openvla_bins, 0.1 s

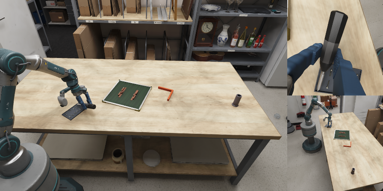R -411 84 1266, 31 86 41, -57 51 -64, 33. Base. Camera 926, 1 -77 -63

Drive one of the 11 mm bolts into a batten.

128 127 127 128 128 128 2 128 128 128
